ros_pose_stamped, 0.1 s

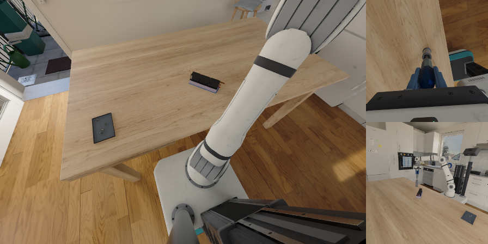R 342 -474 987, 0 0 -100, -98 18 0, 29. Base. Camera -13 126 1314, 48 -18 -86, -35 -94 0
pose: {position: {x: 0.3422, y: -0.4742, z: 0.9871}, orientation: {x: 0.641, y: -0.768, z: 0.001, w: 0.002}}
gripper: {position: 0.0288}
base: {forward: 0.0000, left: 0.0000, turn_left: 0.000}

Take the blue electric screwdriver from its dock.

pose: {position: {x: 0.3423, y: -0.4743, z: 1.0219}, orientation: {x: 0.640, y: -0.768, z: 0.001, w: 0.002}}
gripper: {position: 0.0000}
